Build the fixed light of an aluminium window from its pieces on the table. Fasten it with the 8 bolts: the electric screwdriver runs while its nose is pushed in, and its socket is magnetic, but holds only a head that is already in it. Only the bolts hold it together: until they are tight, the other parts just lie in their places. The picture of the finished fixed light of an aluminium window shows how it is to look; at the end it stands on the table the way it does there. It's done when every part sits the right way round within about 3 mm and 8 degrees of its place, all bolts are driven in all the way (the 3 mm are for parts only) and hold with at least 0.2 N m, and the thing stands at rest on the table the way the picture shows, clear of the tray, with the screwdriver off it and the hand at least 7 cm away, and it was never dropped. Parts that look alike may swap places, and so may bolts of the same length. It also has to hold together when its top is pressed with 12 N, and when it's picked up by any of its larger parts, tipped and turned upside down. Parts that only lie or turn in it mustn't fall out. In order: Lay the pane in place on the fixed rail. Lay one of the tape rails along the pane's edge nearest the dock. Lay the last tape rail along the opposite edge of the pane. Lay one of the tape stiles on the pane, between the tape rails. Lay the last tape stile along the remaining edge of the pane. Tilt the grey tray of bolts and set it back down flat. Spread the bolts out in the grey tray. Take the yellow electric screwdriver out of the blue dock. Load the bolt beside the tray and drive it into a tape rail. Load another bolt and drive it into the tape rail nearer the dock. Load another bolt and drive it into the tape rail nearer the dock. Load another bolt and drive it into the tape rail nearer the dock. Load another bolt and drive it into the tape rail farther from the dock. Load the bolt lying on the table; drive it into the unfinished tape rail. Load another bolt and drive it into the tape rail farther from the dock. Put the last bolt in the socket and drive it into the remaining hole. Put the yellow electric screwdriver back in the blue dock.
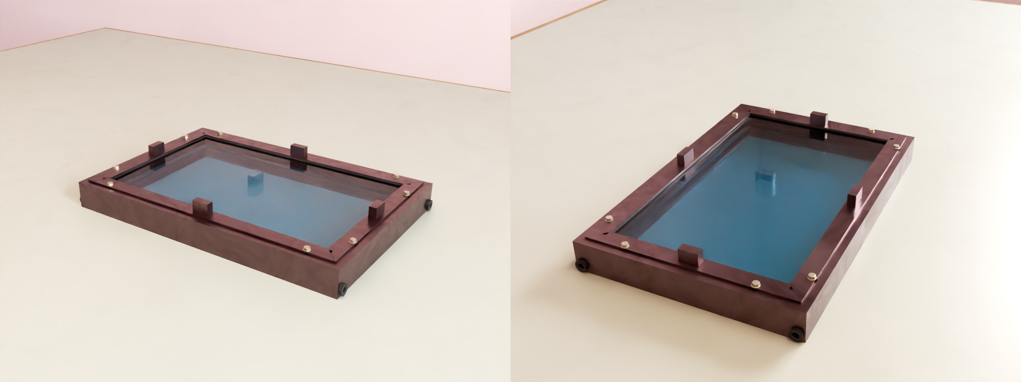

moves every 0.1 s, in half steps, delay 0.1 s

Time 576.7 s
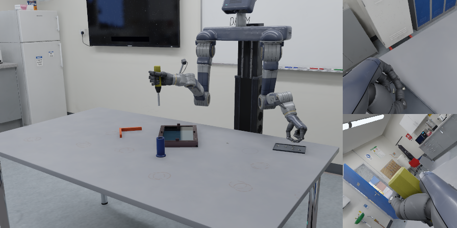C514 R476561703444496417418485556000t536563603i520535571m505534571r491529568l479528567e549610792 L645636652474594479436500577000t518460606i520447607m507455563r490457556l478458551e641609760

R584498450502490499500 L490470513500552487500
R584496450502490499500 L484482516498560486500
R587496451500488500500 L484486519498562486500
R587496451499486498500 L484488519498562486500t501496498
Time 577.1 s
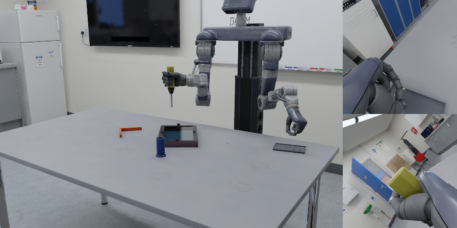C514 R494561692451495413414485550000t536563603i520535571m505534571r491529568l479528567e550609788 L642629655477597488470505595000t518460606i520447607m507455563r490457556l478458551e641610759

R587498451500482497500 L484486516497562484500
R586496453500478497500 L484486516499562483500
R583496456499476498500 L483488517500562484500
R586498456497474497500m501511484 L483486517498562486500
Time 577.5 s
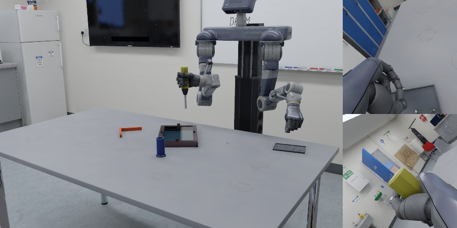C514 R514560681463494407408487537000t536563603i520535571m505534571r491529568l479528567e551608784 L639627659485599496517506598000t518460606i520447607m507455563r490457556l478458551e640610756

R586500456497470497500 L484486519498560486500
R586500456497466497500 L484488519498558486500
R586502459496466495500t499511493 L484490516500554487500
R586504462496464495500 L488490513499542490500
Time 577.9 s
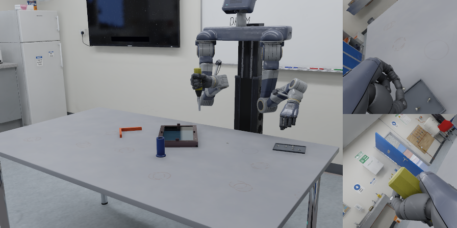C514 R534561670485492401402490516000t536563603i520535571m506534571r491529568l479528567e552607781 L636624663495600499559503581000t518460606i520447607m507455563r490457556l478458551e638611747

R584504460496462495500 L491492511499528493500
R578502463496464495500m500511484 L496496508500516494500
R571502466497466497500r499513483 L498496504502506499500
R556504474499472498500 L500498503
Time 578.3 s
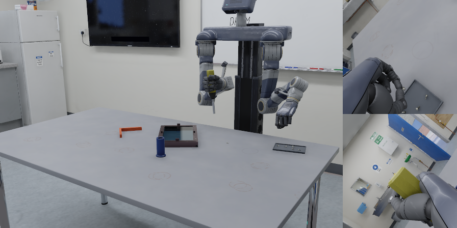C514 R553562661511488401401493489000t537563603i520535571m506534571r491529568l479528567e553606779 L635623664500600500573500568000t518460606i520447607m507455563r490457556l478458551e637611742

R537502482500480497500t498511493e492496491
R522500492m499511484
R507498499500496500500
hold
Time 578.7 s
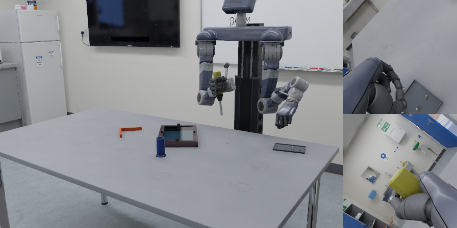C514 R561563657523486404403494477000t537563603i520535571m505534571r491529568l479528567e553606777 L635623664500600500573500568000t518460606i520447607m507455563r490457556l478458551e637611741

Rt497511494
hold
hold
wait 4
Rt498511492 L500498503499494498500
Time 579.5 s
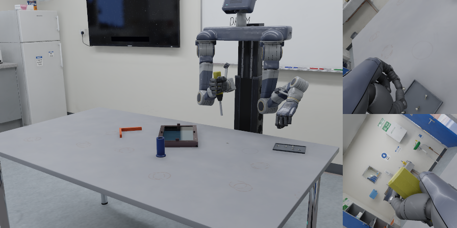C514 R561563657524486404403494477000t536563604i520535571m505534571r491529568l479528567e552606778 L635623664500600500573500568000t518460606i520447607m507455563r490457556l478458551e637611741

L498498501499484498500
L496496501501472502500
Rt498511493 L491496502504458505500
L473494502513460515500
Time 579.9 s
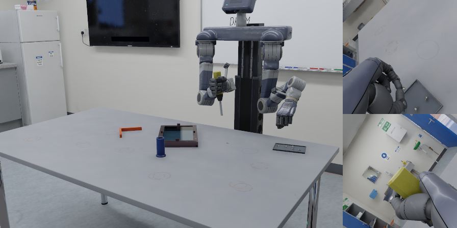C514 R561563657524486404403494477000t536563603i520535571m505534571r491529568l479528567e552606778 L634623664499600501561500579000t518460606i520447607m507455563r490457556l478458551e637611745

L446492501527480532500
L428490498536496543500
Rt498511494m500511484 L421490499538506549500
L419490503538510552500
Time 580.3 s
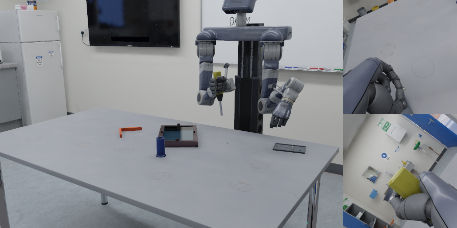C514 R561563657524486404403494477000t536563603i520535571m505534571r491529568l479528567e552606778 L621622664474594521551494586000t518460606i520447607m507455563r490457556l478458551e637611741

R500496506501500502500 L421492506538512552500
R500496506t498511493 L421494506537512550500
Rr498513483 L420496505537512550500
L419496503538510552500
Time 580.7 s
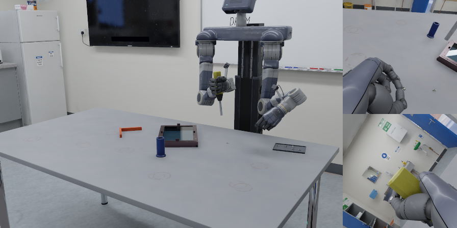C514 R561563657524486404403494477000t536563604i520535571m505534571r491529568l479528567e552606778 L600619666443563553562492578000t518460606i520447607m507455563r490457556l478458551e634610730

L415498501538510552500
L415498501537510550500
L413500505537510550500
L413500508537510550500
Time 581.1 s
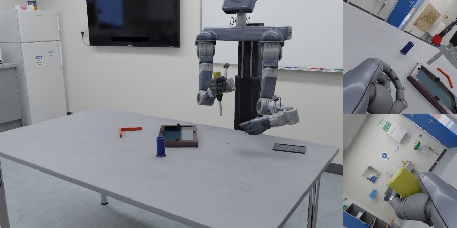C514 R561563657524486404403494477000t536563604i520535571m505534571r491529568l479528567e552606778 L583618666433526569570495571000t518460606i520447607m507455563r490457556l478458551e631609726

L413500508538510549500i500505498
L421496509532508541500
L441490513523504530500t501495498
L460484515513502518500
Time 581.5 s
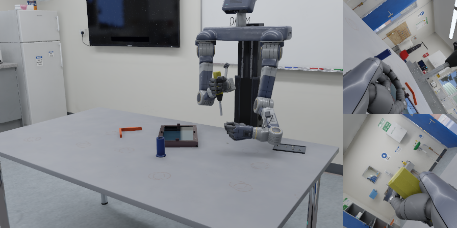C514 R560563657524486404403494477000t536563604i520535571m505534571r491529568l479528567e552606778 L564615668437481575576502564000t518460606i519448608m507455563r490457556l478458551e625606721

L477478517
L490480513i501504497
L496490508
hold
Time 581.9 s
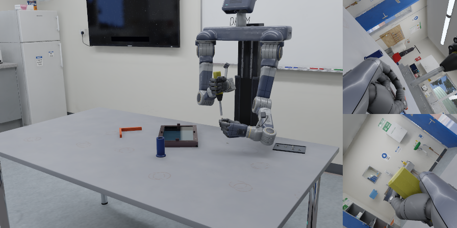C514 R561563657524486404403494477000t536563604i520535571m505534571r491529568l479528567e552606778 L561612671438478575577503564000t518460606i519447608m507455563r490457556l478458551e624606723

hold
L501498502501500502500t500495497
hold
hold
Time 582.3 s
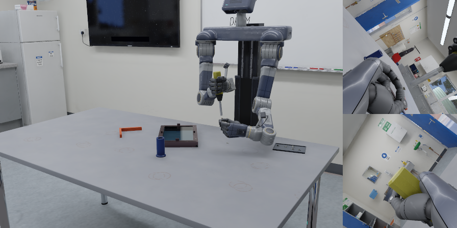C514 R561563657524486404403494477000t536563604i520535571m505534571r491529568l479528567e552606778 L561612670438477575577503564000t518459606i519447608m507455563r490457556l478458551e624607723

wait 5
Rr499513483
hold
hold
hold
hold
L500498503499500498500t500493496i501507496m500500501
L500492503499500496500t501487491i502512492r499500501l500501501
L500488503500500494500t502484489i503514490
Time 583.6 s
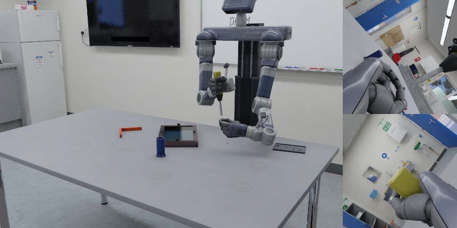C514 R561563657524486404403494477000t536563603i520535571m505534571r491529568l479528567e552606778 L561611670438478575577503564000t518459606i519447608m507455563r490457556l478458551e624607723

L500486503
L498490504t502483489i503515490m500500499r500500499l500499499
L498490504
L498490504
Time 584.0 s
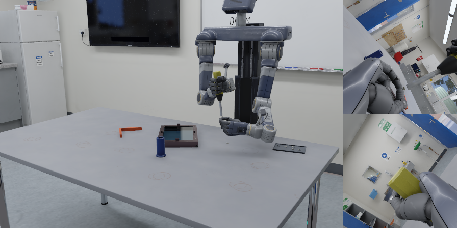C514 R561563657524486404403494477000t536563603i520535571m505534571r491529568l479528567e552606778 L561609670437479575577501564000t518459606i519447608m507455564r489457557l478459552e624607724

L498492504
L498494504r500499500
L498496504
L497496505
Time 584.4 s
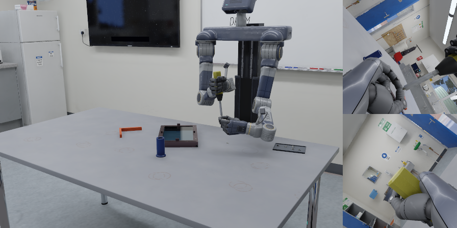C514 R561563657524486404403494477000t536563603i520535571m505534571r491529568l479528567e552606778 L560608671437479575577501564000t518459607i519447608m507455563r490457556l478458551e624607724

hold
L498498504499500498500
L498498504497500497500
L498498504496500495500
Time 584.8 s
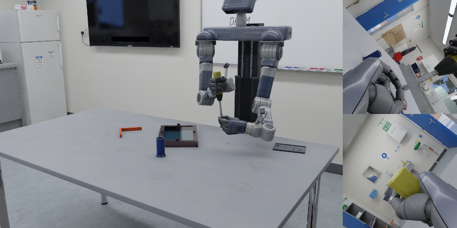C514 R560563657524486404403494477000t536563604i520535571m505534571r491529568l479528567e552606778 L560608671437479575577501564000t518459607i519447608m507455563r490457556l478458551e624607725

L498498504495500494500
L500496503494500490500
L503496500491500486500
L503496500490500485500
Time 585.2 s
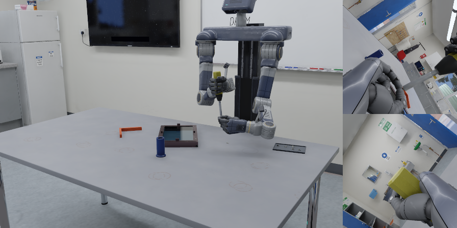C514 R560563657524487404403493477000t536563604i520535571m505534571r491529568l479528567e552606778 L560608671436485576577499564000t518459607i519447608m507455563r490457556l478458551e625607725

L503496500493500488500
L503496500496500493500
L500496503499500498500
hold
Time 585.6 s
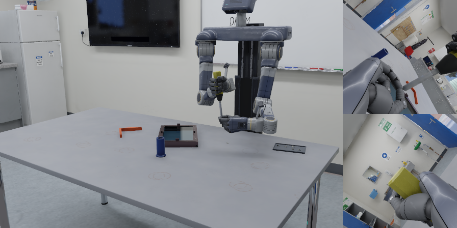C514 R561563657524486404403493477000t536563603i520535571m505534571r491529568l479528567e552606778 L561608670435495576576496564000t518459607i519447608m507455563r490457556l478458551e625607725

Rr498513483 L500496506
L500492506
L498490507
L498488507500500503500i504515489
